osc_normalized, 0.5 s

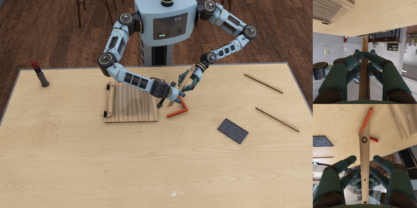R 475 -86 982, -33 55 -77, -86 -51 1, 36, tips 19 -26 131, 19 26 131, -19 26 131, -19 -26 131. L 448 -42 984, 49 -83 -26, 86 50 0, 0, tips 19 3 131, 19 -7 131, -19 -15 131, -19 15 130. Base. Camera 1198 -435 1995, -56 19 -81, 31 95 1

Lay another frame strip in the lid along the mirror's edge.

[-0.006, 0.005, -0.011, 0.000, 0.000, 0.000, 0.57, 0.000, 0.039, 0.000, 0.000, -0.041, 0.000, 0.000, -0.041, 0.000, 0.000, 0.041, 0.000, 0.000, 0.000, 0.000, 0.000, 0.000, 0.000, 1.00, 0.000, 0.000, 0.000, 0.000, 0.000, 0.000, 0.000, 0.000, 0.000, 0.000, 0.000, 0.000, 0.000, 0.000, 0.000]
